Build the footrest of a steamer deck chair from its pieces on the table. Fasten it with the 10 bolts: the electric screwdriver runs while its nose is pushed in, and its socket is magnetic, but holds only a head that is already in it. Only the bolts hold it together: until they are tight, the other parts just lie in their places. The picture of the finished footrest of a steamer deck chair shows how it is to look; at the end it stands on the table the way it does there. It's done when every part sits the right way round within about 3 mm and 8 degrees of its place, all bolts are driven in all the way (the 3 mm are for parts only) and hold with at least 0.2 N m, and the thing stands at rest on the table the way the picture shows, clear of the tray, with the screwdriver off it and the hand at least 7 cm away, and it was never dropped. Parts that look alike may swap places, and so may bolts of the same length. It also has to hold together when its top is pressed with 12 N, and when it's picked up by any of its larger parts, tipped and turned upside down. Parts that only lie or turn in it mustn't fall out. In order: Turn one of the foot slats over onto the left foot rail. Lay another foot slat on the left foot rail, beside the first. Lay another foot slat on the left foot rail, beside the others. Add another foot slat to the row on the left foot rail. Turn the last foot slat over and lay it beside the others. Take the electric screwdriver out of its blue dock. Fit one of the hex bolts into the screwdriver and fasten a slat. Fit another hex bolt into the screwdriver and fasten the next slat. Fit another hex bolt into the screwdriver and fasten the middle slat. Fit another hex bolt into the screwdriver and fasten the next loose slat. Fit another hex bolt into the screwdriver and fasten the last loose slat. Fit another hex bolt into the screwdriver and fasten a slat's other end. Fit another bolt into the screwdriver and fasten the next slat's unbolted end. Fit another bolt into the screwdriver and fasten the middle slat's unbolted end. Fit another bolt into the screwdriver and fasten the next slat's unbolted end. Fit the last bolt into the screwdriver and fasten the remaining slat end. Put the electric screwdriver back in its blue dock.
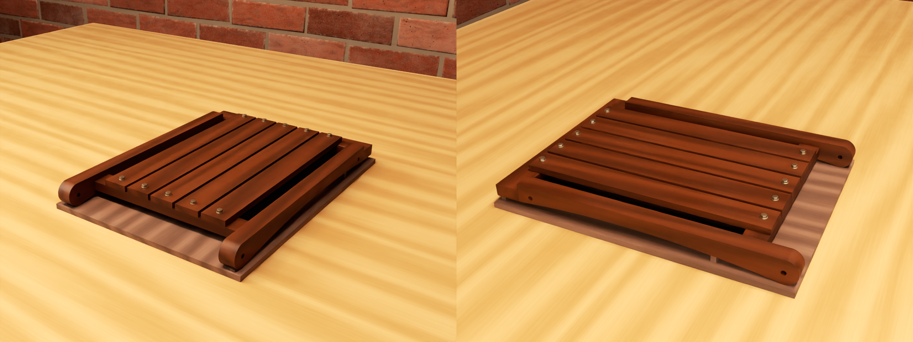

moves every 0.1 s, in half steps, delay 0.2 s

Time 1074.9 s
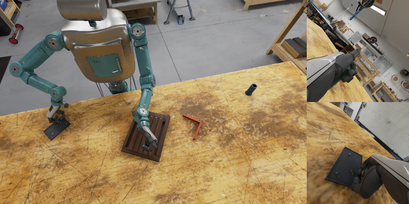C557 R335737370509599488419500442003t517534606i518560608m506544574e290673427 L484676296460493409408505540000t565405580i522467567m505471564e487696419

hold
hold
hold
hold
hold
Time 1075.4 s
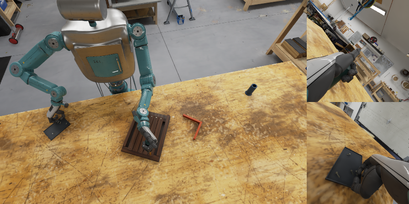C557 R335737370509599488419500442003t517534606i518560608m506544574e290673427 L484676296460493409408505540000t565405580i522467567m505471564e487696419

hold
hold
hold
hold
hold
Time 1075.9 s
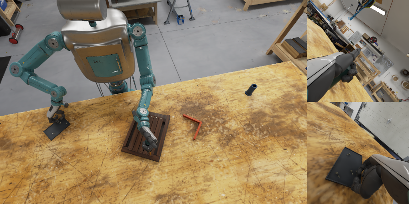C557 R335737370509599488419500442003t517534606i518560608m506544574e290673427 L484676296460493409408505540000t565405580i522467567m505471564e487696419

hold
L502502500
L500500500
L500496500
L500492500
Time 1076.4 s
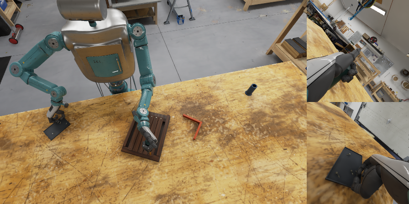C557 R335737370509599488419500442003t517534606i518560608m506544574e290673427 L484676296460493408408505540000t565405580i522467567m505471564e487696419

L500490502
L500492502
hold
hold
hold
hold
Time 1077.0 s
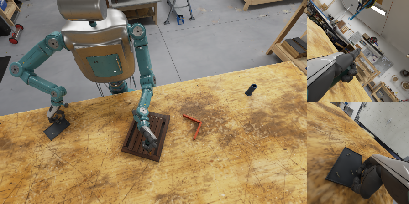C557 R335737370509599488419500442003t517534606i518560608m506544574e290673427 L484675296460493409408505539000t565405580i522467567m505471564e487696419

hold
hold
hold
hold
hold
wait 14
